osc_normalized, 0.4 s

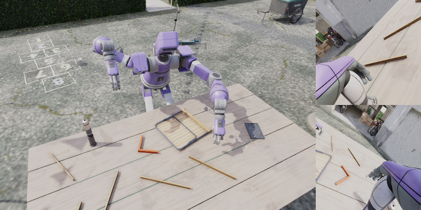R 369 -384 381, 0 0 -100, 100 0 0, 96, tips 15 -12 123, 21 106 124, 4 106 125, -13 107 122. L 745 142 95, 0 0 -100, -95 32 0, 38, tips 15 -20 124, 24 -73 125, 6 -73 125, -10 -40 66. Base. Camera 1430 -417 1063, -74 20 -64, 28 96 -1

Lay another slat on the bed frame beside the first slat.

[0.000, 0.000, 0.000, 0.000, 0.000, 0.000, -1.00, 0.000, 0.000, 0.000, 0.000, 0.000, 0.000, 0.000, 0.000, 0.000, 0.000, 0.000, 0.000, 0.000, 0.000, 0.000, 0.000, 0.000, 0.000, 0.22, 0.000, 0.000, 0.000, 0.000, 0.000, 0.000, 0.000, 0.000, 0.000, 0.000, 0.000, 0.000, 0.076, -0.152, -0.032]
